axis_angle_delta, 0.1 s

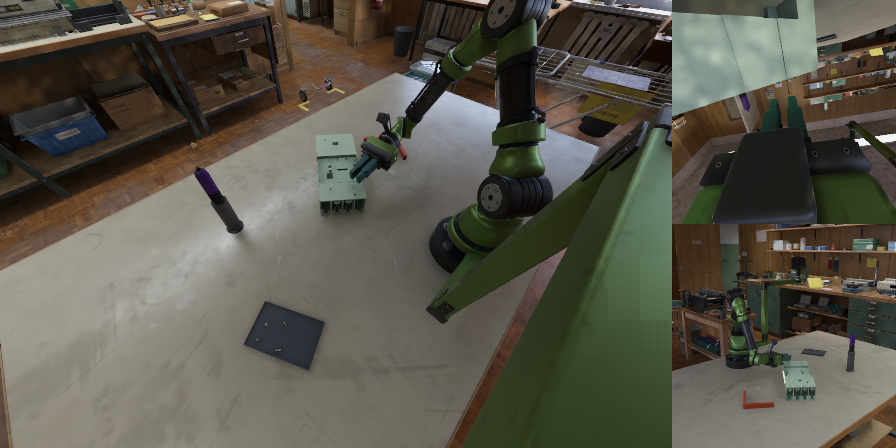R 321 77 112, -3 98 -21, -100 -3 0, 13. Camera 31 449 536, 41 -41 -81, -71 -71 0

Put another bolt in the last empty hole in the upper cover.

position: -0.1 2.0 0.6; rotation: -0.05 -0.69 0.72 7.6
